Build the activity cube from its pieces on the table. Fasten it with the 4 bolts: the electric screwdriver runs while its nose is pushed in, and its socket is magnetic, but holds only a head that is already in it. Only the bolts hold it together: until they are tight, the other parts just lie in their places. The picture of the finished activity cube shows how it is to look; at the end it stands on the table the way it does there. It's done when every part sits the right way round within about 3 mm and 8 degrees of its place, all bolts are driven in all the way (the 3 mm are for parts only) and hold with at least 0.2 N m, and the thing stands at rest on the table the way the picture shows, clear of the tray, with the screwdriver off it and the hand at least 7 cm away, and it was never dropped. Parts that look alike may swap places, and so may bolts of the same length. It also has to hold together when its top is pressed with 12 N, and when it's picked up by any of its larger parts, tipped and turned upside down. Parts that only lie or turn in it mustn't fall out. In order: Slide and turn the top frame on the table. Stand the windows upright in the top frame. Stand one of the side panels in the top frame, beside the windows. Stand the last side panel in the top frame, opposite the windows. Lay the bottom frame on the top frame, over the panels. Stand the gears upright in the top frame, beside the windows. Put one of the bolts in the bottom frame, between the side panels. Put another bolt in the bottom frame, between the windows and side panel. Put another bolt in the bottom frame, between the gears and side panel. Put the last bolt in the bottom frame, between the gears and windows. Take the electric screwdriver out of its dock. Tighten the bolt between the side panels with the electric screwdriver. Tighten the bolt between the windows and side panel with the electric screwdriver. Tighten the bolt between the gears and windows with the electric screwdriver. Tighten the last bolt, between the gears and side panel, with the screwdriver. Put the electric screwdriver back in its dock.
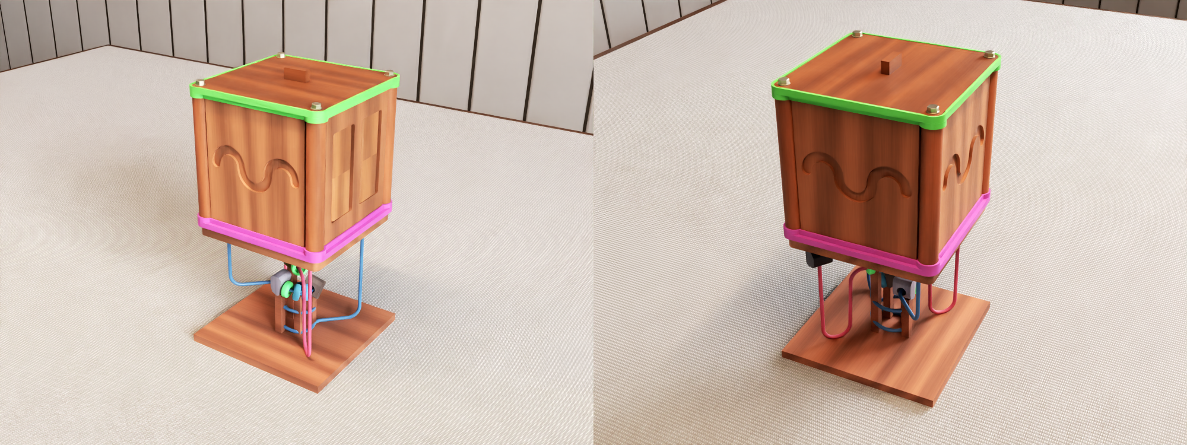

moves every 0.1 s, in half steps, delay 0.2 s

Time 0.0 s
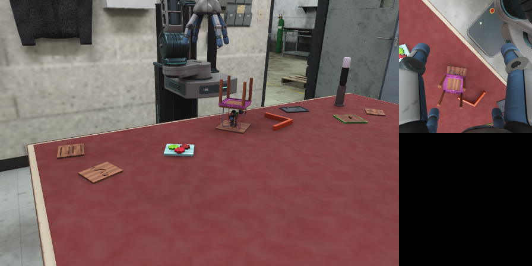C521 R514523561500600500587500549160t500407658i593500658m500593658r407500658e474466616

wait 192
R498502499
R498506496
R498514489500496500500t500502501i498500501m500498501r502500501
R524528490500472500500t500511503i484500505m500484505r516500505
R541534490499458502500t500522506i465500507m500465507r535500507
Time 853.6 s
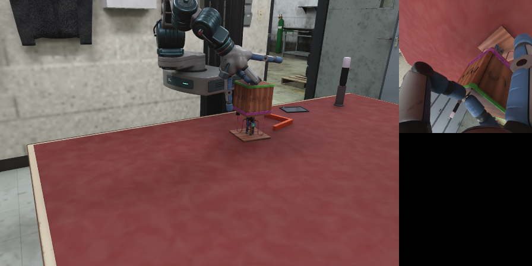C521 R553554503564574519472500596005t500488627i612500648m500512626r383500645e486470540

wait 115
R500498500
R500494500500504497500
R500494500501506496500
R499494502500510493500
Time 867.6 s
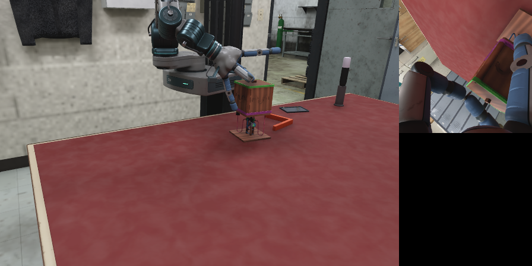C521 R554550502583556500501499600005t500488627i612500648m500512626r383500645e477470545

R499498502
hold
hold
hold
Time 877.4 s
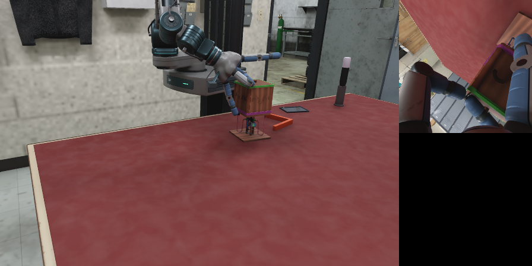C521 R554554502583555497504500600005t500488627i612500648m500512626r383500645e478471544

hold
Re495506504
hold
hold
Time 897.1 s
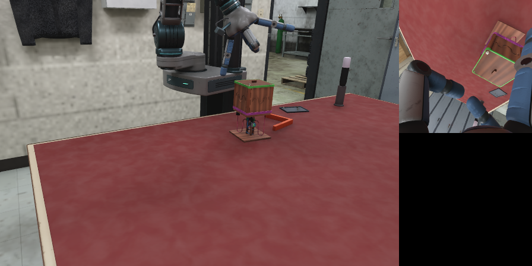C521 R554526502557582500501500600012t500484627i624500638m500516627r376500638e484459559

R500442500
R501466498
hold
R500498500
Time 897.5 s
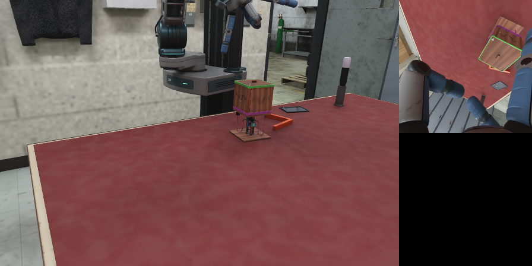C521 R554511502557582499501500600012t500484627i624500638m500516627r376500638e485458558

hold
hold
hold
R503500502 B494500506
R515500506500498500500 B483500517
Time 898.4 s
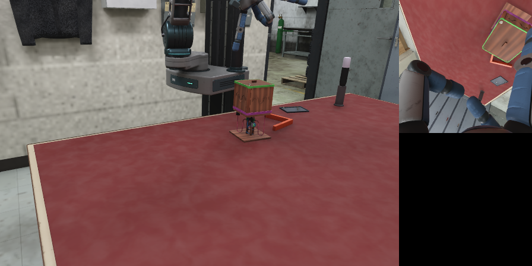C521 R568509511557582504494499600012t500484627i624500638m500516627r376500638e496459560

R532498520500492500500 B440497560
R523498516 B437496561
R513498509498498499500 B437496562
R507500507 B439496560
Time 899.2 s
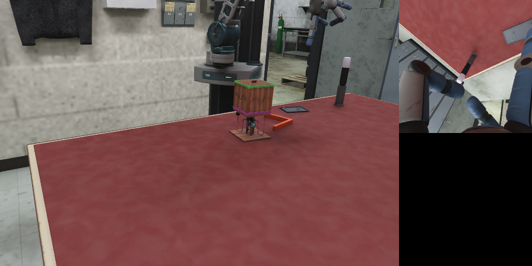C521 R645510589550582528452500588012t500484627i624500638m500516627r376500638e557460602

R472500470501508498500 B477499522
R468500463501508498500 B488499512
R469500464500508500500
R473500466502508501500
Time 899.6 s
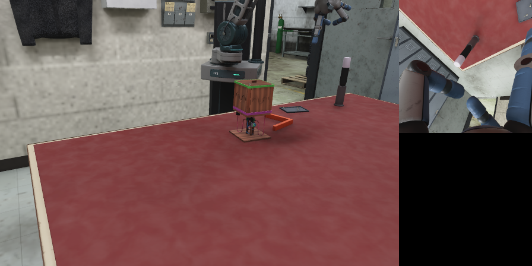C521 R655509611548582531446500584012t500484627i624500638m500516627r376500638e567459618

R481500479502506501500
R493500493
hold
hold
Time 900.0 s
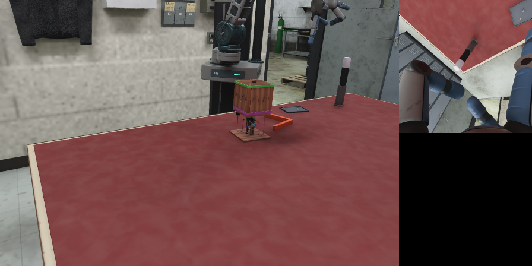C521 R650509605549582529451499587012t500484627i624500638m500516627r376500638e563459618

hold
R500500500
R498500499
hold
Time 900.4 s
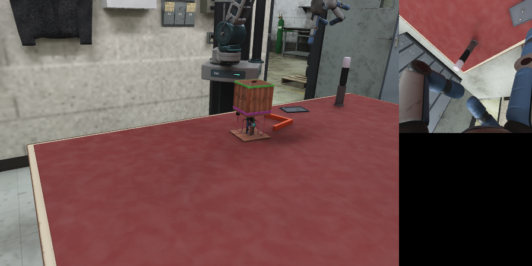C521 R650509605549582529451499587012t500484627i624500638m500516627r376500638e564459618

R500500500
hold
R502500501502502501500
R499498502505508503500
R497498500509518509500
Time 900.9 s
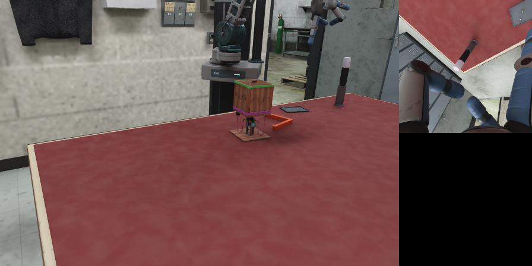C521 R650509605549582529450499587012t500484627i624500638m500516627r376500638e564459618

R496498499514530515500
R496498499519540518500m500499500
R496500499522548521500t500503498i498500502m500495497r503500503
R496502499524552522500t500506495i495500505m500491492r506500505
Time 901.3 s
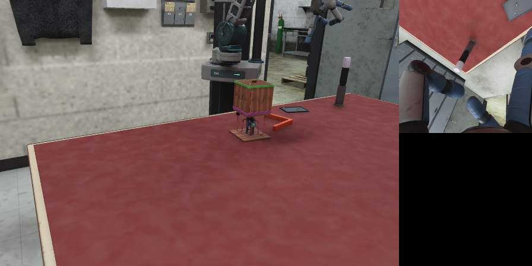C521 R650509605548583528459493591012t500484627i624500638m500516627r376500638e564458619

R494504498524552522500t500508493i493500506m500488489r507500506
R493504500524552522500t500506496i492500506m500492493r507500505
R493506500524552522500t500497505i504500496m500505507r495500495
R493510500522552521500r493500494
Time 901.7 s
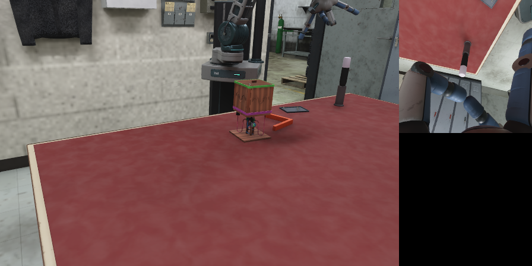C521 R649509605545585526496473596002t500489624i621500641m500510622r380500642e565458620

R491514499521554522500
R490514500521554522500
R492514501521554519500
R492518501519554521500
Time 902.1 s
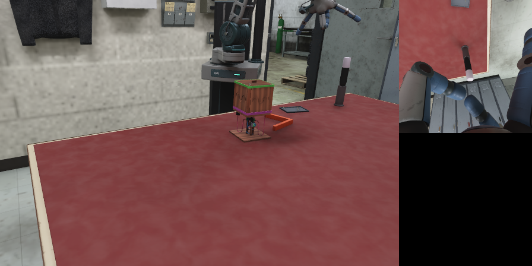C521 R647511605542588524538459583004t500488627i622500639m500511626r378500639e565457622

R488520499518554520500
R490520498518554520500
R488522499519556518500
R488524499517556517500
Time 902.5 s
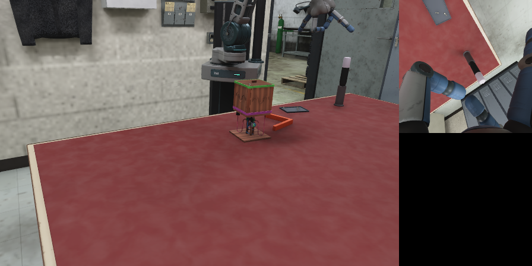C521 R645516605537590521576457549006t500487627i624500638m500512627r376500638e565456625

R488526499516556519500
R488526499516556519500
R488528499515556518500
R487530498513556516500
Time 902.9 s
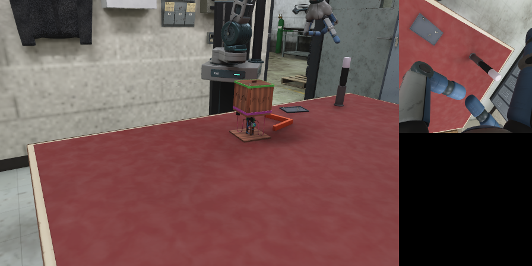C521 R642520605534592520592464512006t500487627i624500638m500512627r376500638e564455627

R487530498513556516500
R487532498513558516500
R488532499513558516500
R488534499511558515500
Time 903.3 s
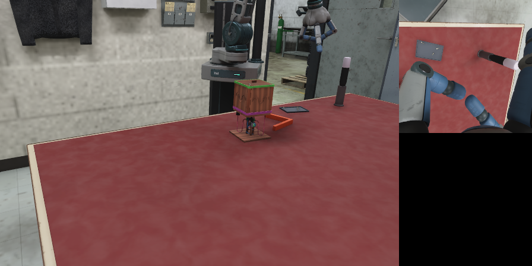C521 R639528604529594517590479463006t500487627i624500638m500512627r376500638e563454630

R487536498511558515500
R487538498511558515500
R488540499510558514500
R487542498510558514500
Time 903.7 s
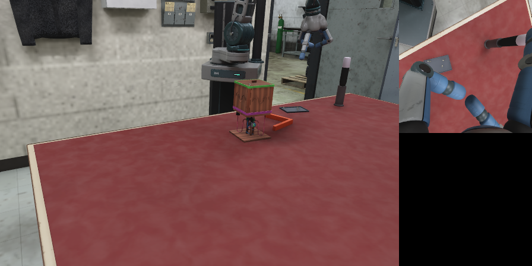C521 R637535604525596514567494426006t500487627i624500638m500512627r376500638e564454632

R487544501508558513500
R488546499508560513500
R488546499508560513500
R490544498508560513500
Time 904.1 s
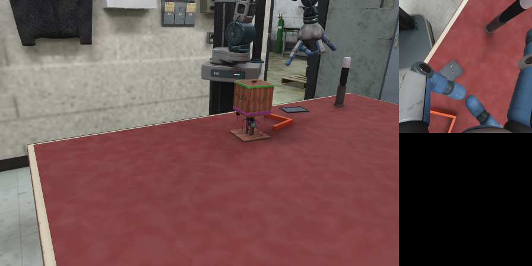C521 R634545603520597512529506404006t500487627i624500638m500512627r376500638e566454633

R490544498506560512500
R490546498505558511500
R488548499505558511500
R488546499505560511500
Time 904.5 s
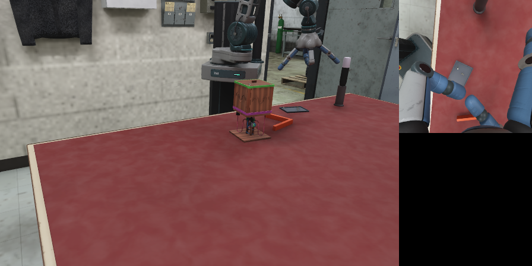C521 R631554603516598510483512402006t500487627i624500638m500512627r376500638e570454633

R490546500503560510500
R491548499503560510500
R491550499503560510500
R493542500501552508500
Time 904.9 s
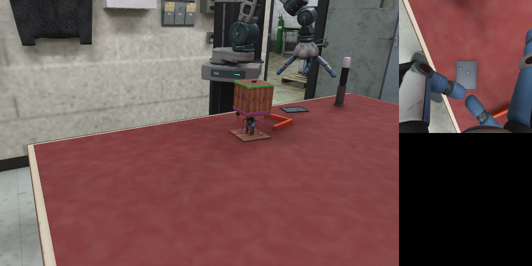C521 R629564602513599508446513417006t500487627i624500638m500512627r376500638e576455631

R494522501499528504500
R497506500
hold
hold
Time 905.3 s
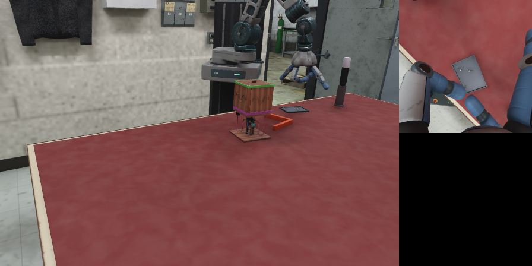C521 R627573602509599505417510445006t500487627i624500638m500512627r376500638e582457630

R500504500500506500500
R497526500501528506500
R496548502501550508500
R496556502500558507500
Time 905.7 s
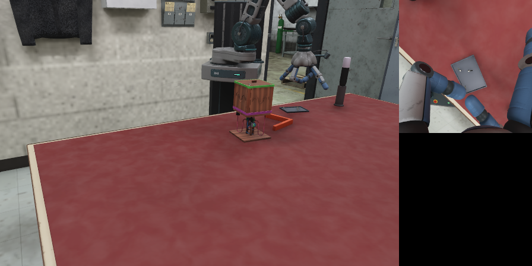C521 R627574602509599505416510447006t500487627i624500638m500512627r376500638e582457630

R492552501500560507500
R492552501500562507500
R494554501498560506500
R497550500497556505500
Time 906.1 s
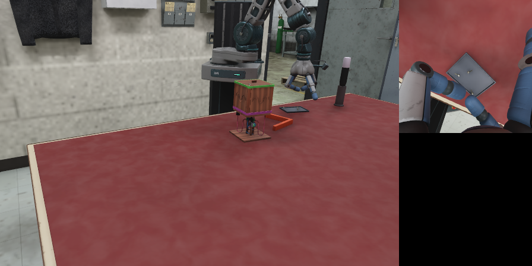C521 R626583602505600503402506479006t500487627i624500638m500512627r376500638e591460626

R496544499497550505500
R497532498498536503500
R497520498499522502500
hold
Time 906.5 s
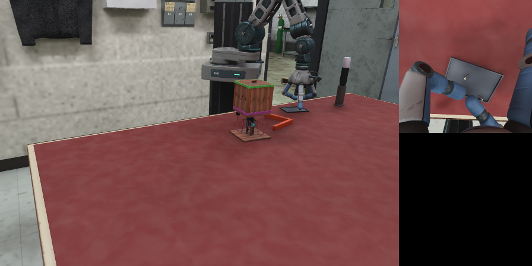C521 R625594602501600501403501522006t500487627i624500638m500512627r376500638e600466623

hold
R500500500
hold
hold
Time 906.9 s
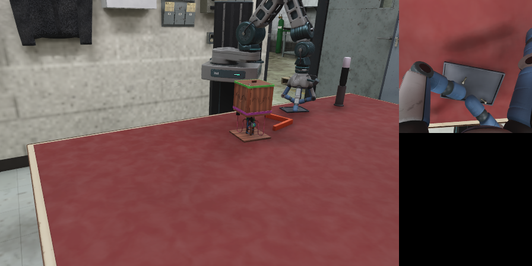C521 R625598602500600500407500536006t500487627i624500638m500512627r376500638e602467622

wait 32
R500500500499498502500
R501506498499486502500
R503512500500472500500
R503518495500456500500
R505520493500446500500
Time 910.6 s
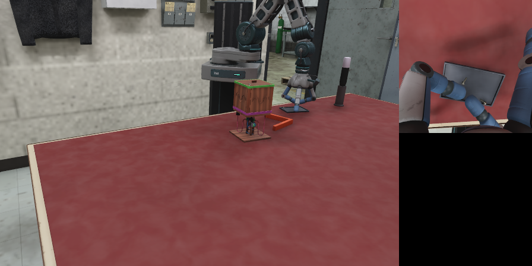C521 R625599602499600499405500532006t500487627i624500638m500512627r376500638e602468622

R505522493500460500500
R502522497
R501520498498508499500
R497518500498526499500
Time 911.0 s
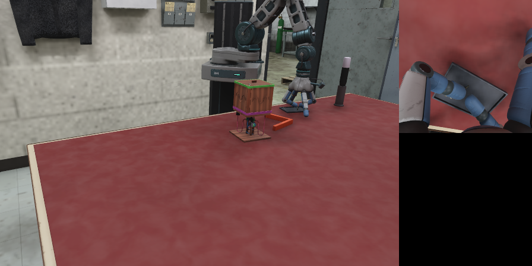C521 R626603601499600500400499500006t500487627i624500638m500512627r376500638e605471619

R497518500498530499500i498500502
R499518502500526500500i498500502
R499516502500518500500i495500505r506500506
Ri493500507m500501501
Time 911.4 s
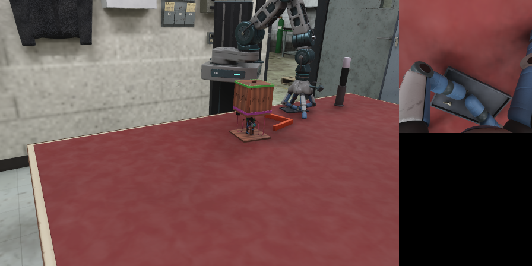C521 R626606601500600500400500508006t500487627i628500634m500512627r371500633e606473617

Ri492500508r508500508
Rt500499502i491500509
Ri492500508m500502502r509500509
Rt500502502i491500508m500498502r510500510
R497514500t500504501i494500506m500496501r507500508
Rt500504501i495500505m500496501r507500507
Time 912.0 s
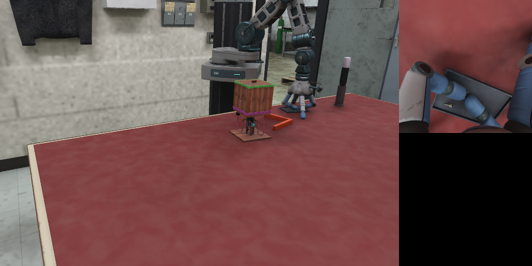C521 R626606601500600499401501513005t500488627i629500633m500512626r370500631e606473617

R497514500499510502500t500499500m500501500r506500506
Rt500500501i493500507m500500501r507500507
hold
hold
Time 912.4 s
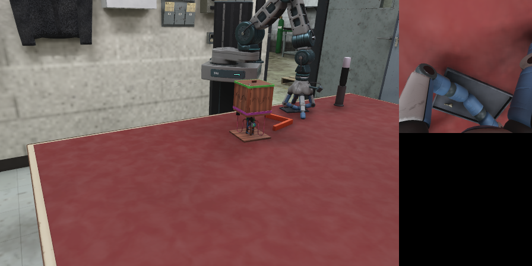C521 R626606601500600500401500513000t500492626i630500632m500509626r370500632e606473617

Rr506500507
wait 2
Rt500501500m500498499r507500507
Rt500502499m500497498
hold
Rr507500507
R497510500
R497506500
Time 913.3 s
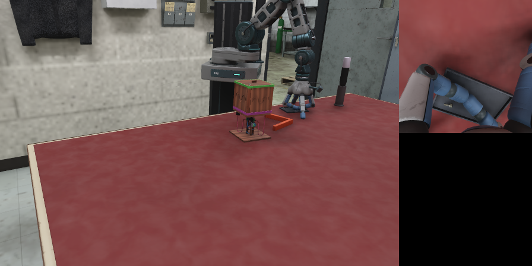C521 R626606601500600500401500514000t500493626i630500632m500508626r369500631e607473617

R497502500r508500508
R497494500m500497498
R498486499
R501476498i494500506
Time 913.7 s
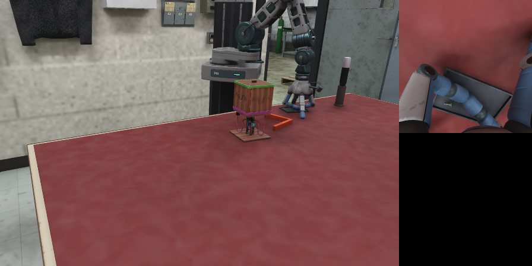C521 R626606601500600500401500515000t500493626i629500633m500507626r371500633e606473617

R501472498i494500506r506500506
R500474500i493500506r507500506
R500482500i493500506r507500506
Ri493500505r507500505
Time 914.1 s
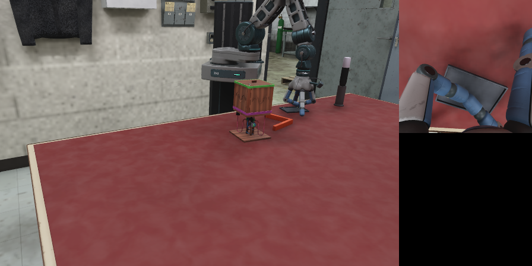C521 R626601601500600499402500517000t500493626i621500641m500507626r378500640e604470620

Ri493500505r507500505
Ri493500505r507500505
Ri493500505r507500505
Ri493500505r507500505
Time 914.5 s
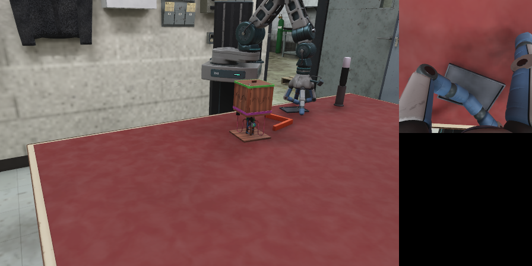C521 R626599600500600499402500518000t500493626i612500648m500507626r387500647e603468621

Ri495500503r507500504
Ri499500500
Ri502500499
Ri499500501r504500502
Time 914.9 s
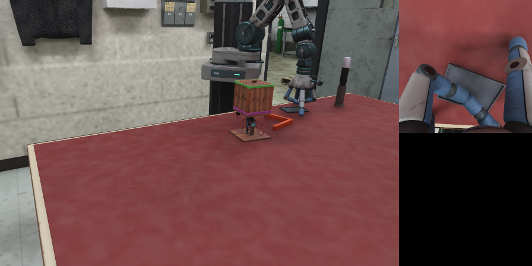C521 R626599600500600499402500518000t500493626i605500653m500507626r394500652e603468621

Rr504500502
Ri501500499r504500502
Ri504500497r503500501
hold
hold
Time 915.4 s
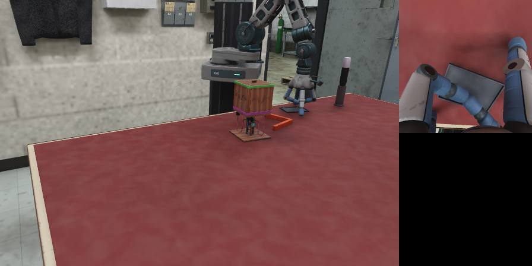C521 R626599600500600499402500518000t500493626i606500652m500507626r401500655e603468621

Rr501500500
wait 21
R497496500
R493486500500494500500
R487470498500488500500
R476450496500480500500
